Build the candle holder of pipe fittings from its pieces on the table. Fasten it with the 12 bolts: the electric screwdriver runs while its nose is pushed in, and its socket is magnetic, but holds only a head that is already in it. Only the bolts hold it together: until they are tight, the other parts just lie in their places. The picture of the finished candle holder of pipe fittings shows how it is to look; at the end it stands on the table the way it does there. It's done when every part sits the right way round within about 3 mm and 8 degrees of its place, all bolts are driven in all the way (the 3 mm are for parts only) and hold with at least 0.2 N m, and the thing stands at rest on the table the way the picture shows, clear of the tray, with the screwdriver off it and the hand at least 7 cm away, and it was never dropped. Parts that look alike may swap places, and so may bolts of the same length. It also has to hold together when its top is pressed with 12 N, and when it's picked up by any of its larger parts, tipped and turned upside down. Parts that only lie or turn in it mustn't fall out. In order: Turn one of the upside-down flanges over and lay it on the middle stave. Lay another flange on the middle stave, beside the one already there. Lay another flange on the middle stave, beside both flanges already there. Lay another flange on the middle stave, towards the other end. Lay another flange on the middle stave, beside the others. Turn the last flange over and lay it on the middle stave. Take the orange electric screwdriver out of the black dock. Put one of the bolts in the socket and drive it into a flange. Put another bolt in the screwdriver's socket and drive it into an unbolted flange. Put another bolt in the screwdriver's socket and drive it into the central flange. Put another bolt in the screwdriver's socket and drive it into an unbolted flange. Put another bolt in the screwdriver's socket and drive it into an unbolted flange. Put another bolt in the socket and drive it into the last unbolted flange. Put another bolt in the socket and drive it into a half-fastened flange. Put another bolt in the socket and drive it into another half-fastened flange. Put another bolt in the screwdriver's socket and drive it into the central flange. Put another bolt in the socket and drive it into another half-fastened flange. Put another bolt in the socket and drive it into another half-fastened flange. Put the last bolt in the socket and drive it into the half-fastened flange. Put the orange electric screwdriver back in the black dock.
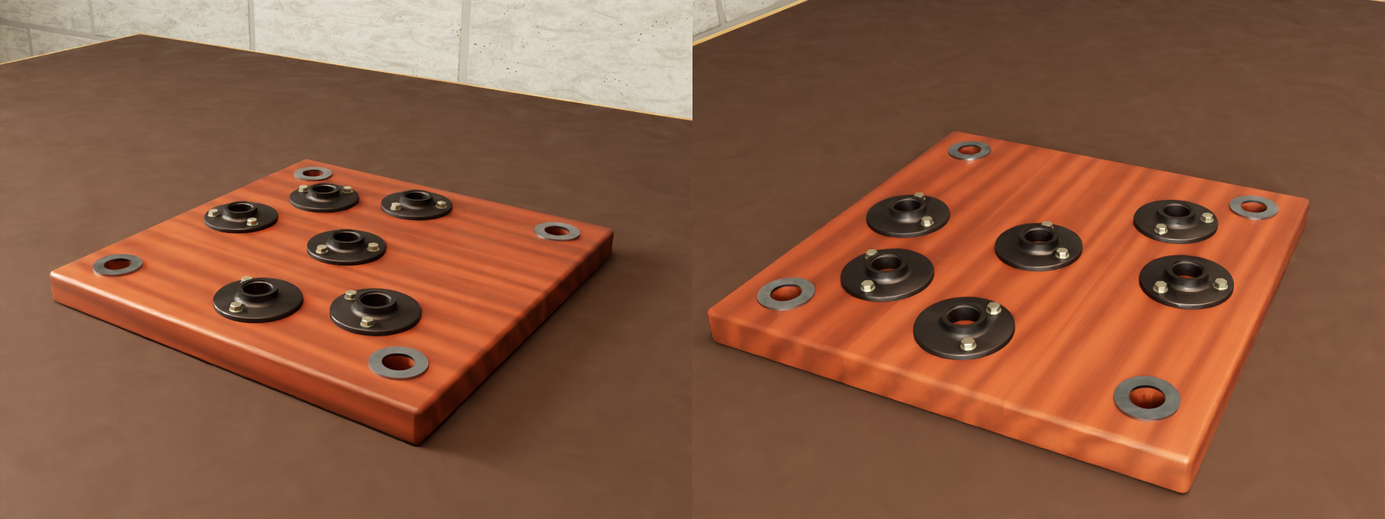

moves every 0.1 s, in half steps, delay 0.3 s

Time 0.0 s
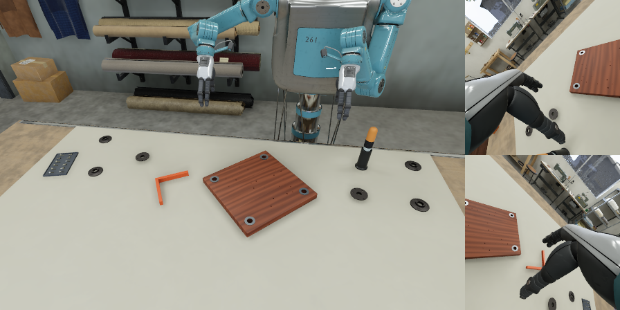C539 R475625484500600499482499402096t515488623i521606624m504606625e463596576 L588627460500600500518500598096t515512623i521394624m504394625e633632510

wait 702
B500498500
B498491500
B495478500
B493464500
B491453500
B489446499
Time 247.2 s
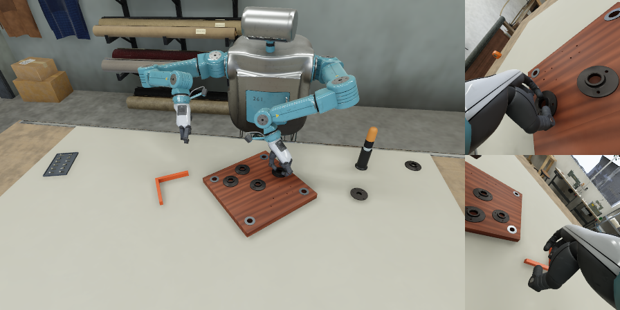C539 R453665472500600499499499400023t516520606i517573608m506544574e405633550 L540692450498600503430497572013t518472607i518434608m506455563e590617467

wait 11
L500500500501500498500
L500502500503500497500
L500506500506502495500
L501508498506504495500
L501506498504502495500
L500506500503502497500
L500506500
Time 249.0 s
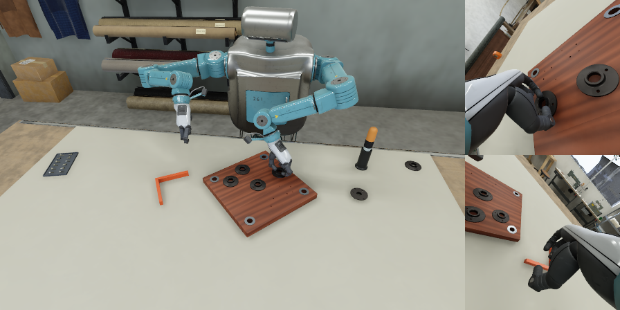C539 R453665472500600499499499400023t516520606i517573608m506544574e405633550 L540692450500600505431497572013t518472607i518434608m506455563e590617467

L500504500
L500504500
hold
L500502500
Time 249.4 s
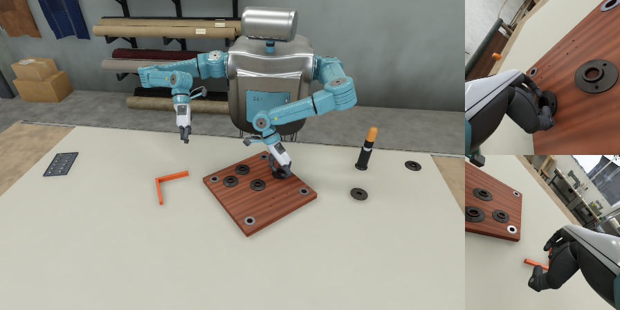C539 R453665472500600499499499400023t516520606i517573608m506544574e405633550 L540694450503600507432497573013t518472607i518434608m506455563e589618467

L500502500
hold
hold
hold
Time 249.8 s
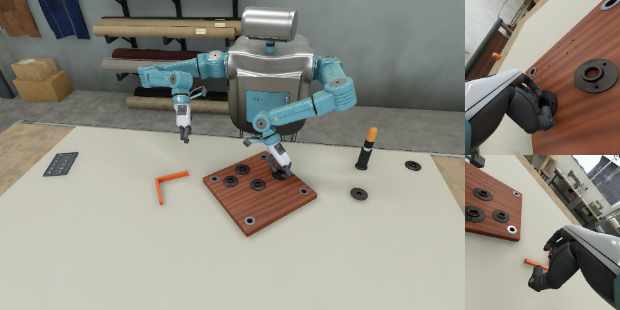C539 R453665472500600499499499400023t516520606i517573608m506544574e405633550 L540695450503600507432497573013t518472607i518434608m506455563e589619467

Lt499494498
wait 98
Lt499495498i501506497
hold
hold
hold
hold
hold
hold
hold
hold
hold
hold
hold
hold
hold
hold
hold
hold
hold
Lt499496499i501504499
Lt500499500i500501500
Lt500501500i500499500
Lt500502500i500498500
Lt500503500i500497500
Lt500503500i500497500
Lt499506500i499494500m500501502
Li498493500m500501506
Li498494500m500502507
Li498495500m500501507
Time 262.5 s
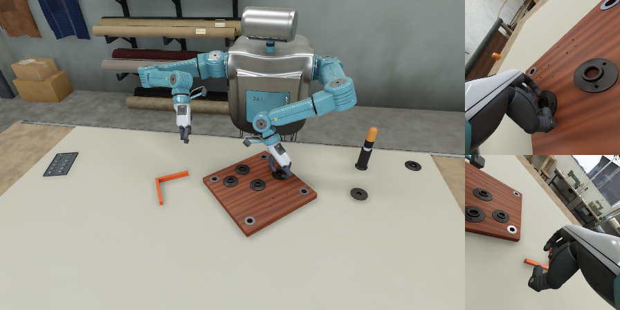C539 R453665472500600499499499400023t516520606i517573608m506544574e405633550 L540695450503600507432497573018t518475607i518431607m506455563e589619467

Lm500500506
L500498500
L500492500i500500501m500500503
L500482500i500502501
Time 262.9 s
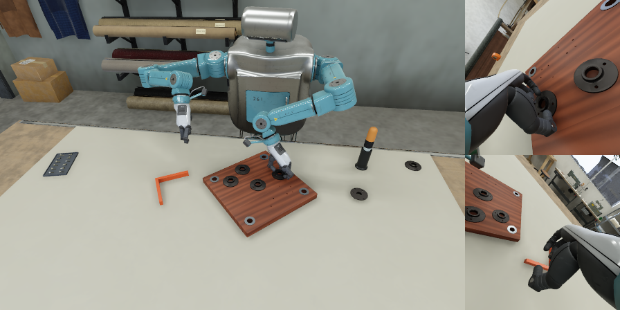C539 R453665472500600499499499400023t516520606i517573608m506544574e405633550 L540695450503600507432497573024t517480607i516425607m506457570e589619467

L500470500i500503500m500500501
L500460500
L500454500
L500450500i500501500
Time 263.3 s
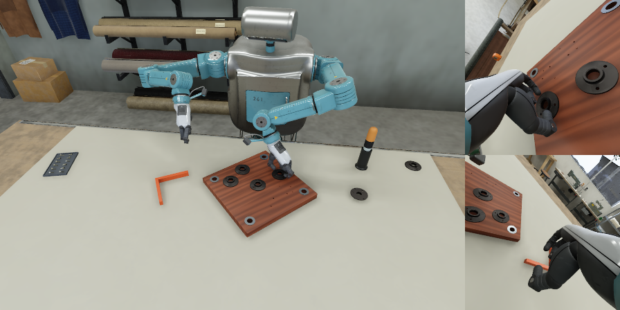C539 R453665472500600499499499400023t516520606i517573608m506544574e405633550 L540692450502600507432497573025t517480607i516424608m506457574e589618467

L500450500
L500450500e504468508
L501452498
L501450498
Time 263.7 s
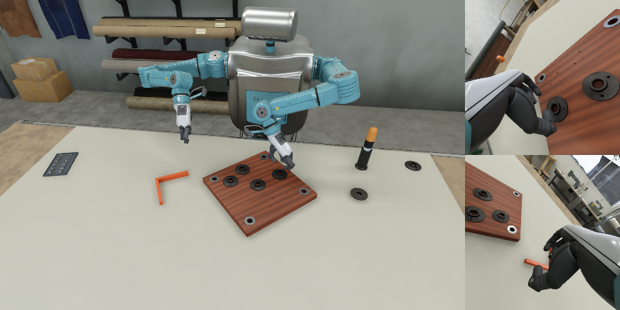C539 R453665472500600499499499400023t516520606i517573608m506544574e405633550 L540682450502600507432497573024t517480607i516426608m506456574e591613467

L500452500
L500450500e500458513
L502448501e498448518
Re499498502 L508444502
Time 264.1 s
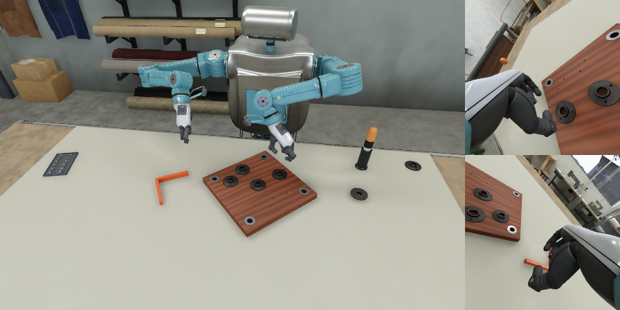C539 R453665472500600499499499400023t516520606i517573608m506544574e405632550 L540671450503600507432497573024t517480607i516427608m506456574e592607469

L518438503500502500500e518448522
L533436502500504500500e530426537
L549424505498504499500t500498500i500501500e549422545
L569432513499506502500t500498499i501504499m500500499
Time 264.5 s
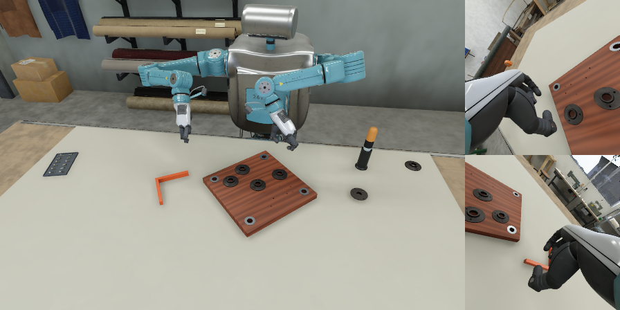C539 R453665473500600499499499400023t516520606i517573608m506544574e405631551 L541660451502600507432497573024t517480607i516427608m506456574e593598472

L583454509500506500500t500492498i501509497m500500497
R501502496500500500500 L592474506500506500500t501488497i502512496e598490528
R500500500 L599486512500506500500t500501501i499498501m500500501
L604494516500506500500
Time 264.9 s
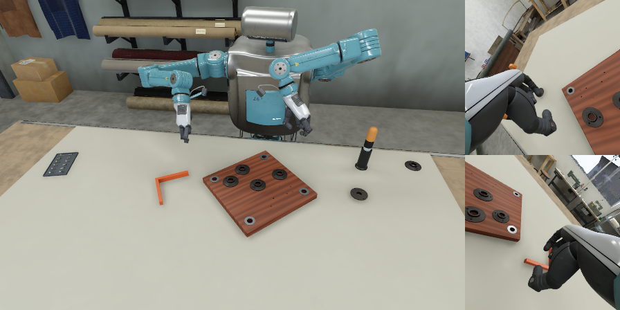C539 R453665472500600499499499400023t516520606i517573608m506544574e405633550 L553645452502600506435497576021t517478606i517429607m506456574e604584479

L607502512500506500500
L607502512500506500500e607532552
L607500514500506500500t500501500i500499500
L607500512500506500500
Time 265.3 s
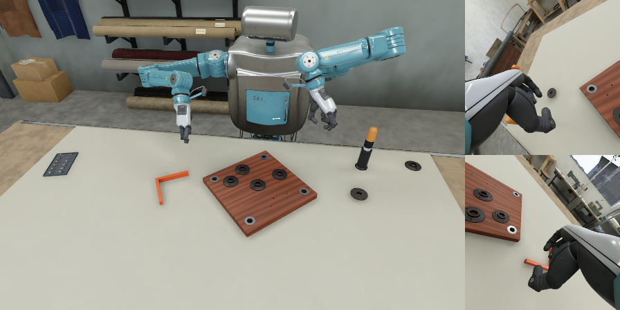C539 R453665472501600499499499400023t516520606i517573608m506544574e405632550 L575643454501600505439497579018t517476606i517430607m506457574e627585486

L607502512500506500500
L607500512500506500500
L607498512500506500500
L607498512500506500500
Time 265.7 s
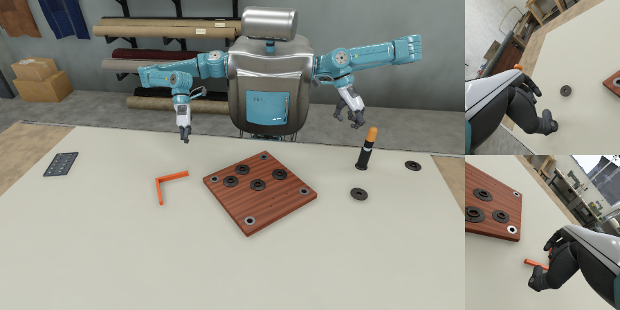C539 R453665472501600499499499400023t516520606i517573608m506544574e405633550 L598643456501600505443497582021t517478607i517428608m506456574e650594498

L609500513498506499500
L609500513498506499500
L608500515500506500500e522572570
Re500498500 L607500514501506498500
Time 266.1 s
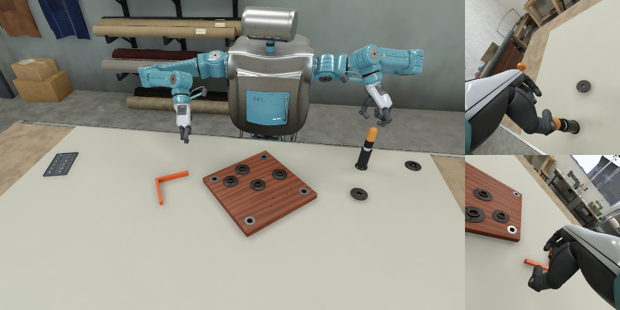C539 R453665472501600499499499400023t516520606i517573608m506544574e405633550 L621643458500600504447496585021t517478607i517428608m506456574e666612513

L607502514499506497500e509546564
L606508510500506500500
L605508514500506500500
L596524513498508499500
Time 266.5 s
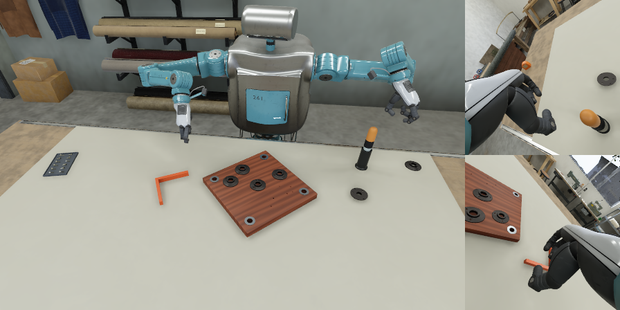C539 R453665472501600499499499400023t516520606i517573608m506544574e405632551 L645643461499600503451497587021t517478607i517428608m506456574e672629528

L585542510498508499500
L568560509500506500500
L555570507500504500500
L537570503
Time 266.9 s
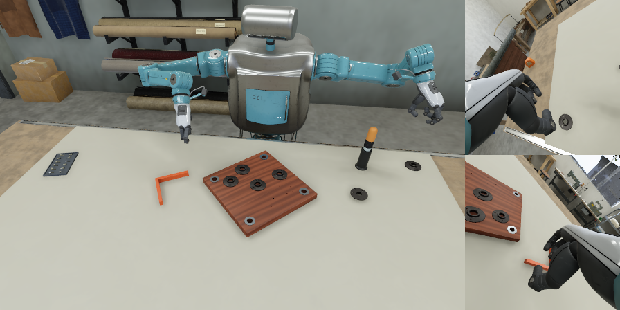C539 R453665472501600499499499400023t516520606i517573608m506544574e405631551 L666647463499600503456497590021t517478607i517428608m506456574e672637540

L520564502498502499500
L508556502
L502552501
L500550500
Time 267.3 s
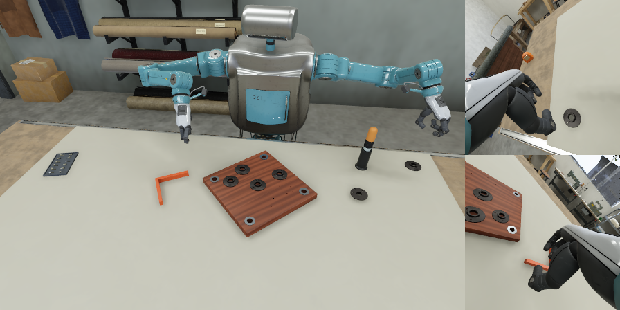C539 R453665472501600499499499400023t516520606i517573608m506544574e405631551 L677661464499600503458496591021t517478607i517428608m506456574e671643549

L500548500e495514511
L498550499
L498550499
L500550500
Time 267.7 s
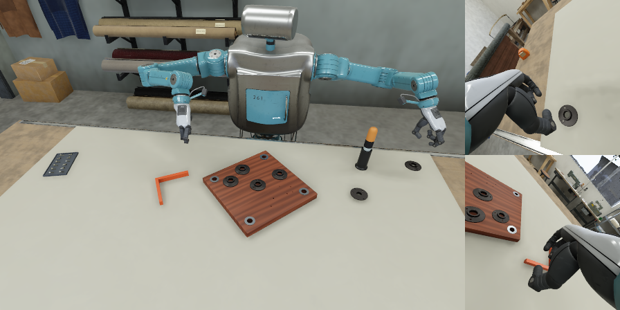C539 R453665472500600499499499400023t516520606i517573608m506544574e405631551 L677672464499600503458497591021t517478607i517428608m506456574e670645554

L502552501e496512507
L503550499
L501546498
L500538500
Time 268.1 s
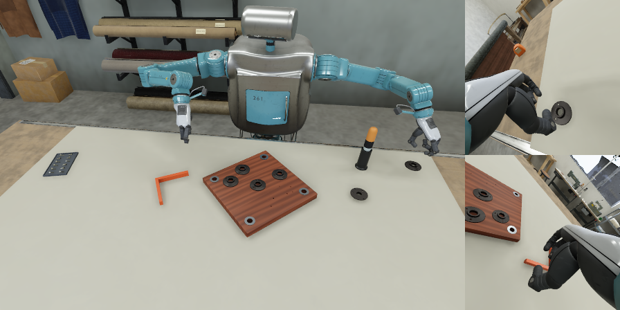C539 R453665472501600499499499400023t516520606i517573608m506544574e405632550 L677683464499600503458497591021t517478607i517428608m506456574e669647556

L501532503e495510503
L500522500
L500512500
hold
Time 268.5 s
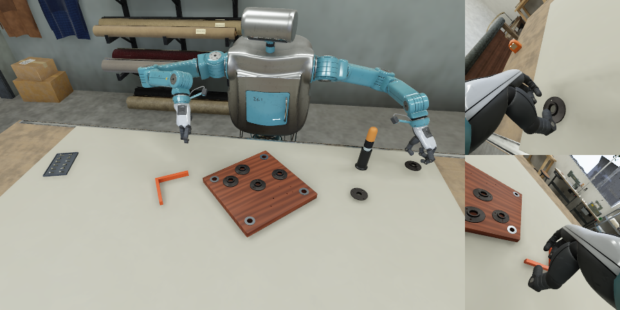C539 R453665472500600499499499400023t516520606i517573608m506544574e404633550 L678692464499600503458497591021t517478607i517428608m506456574e668649557

hold
hold
hold
hold
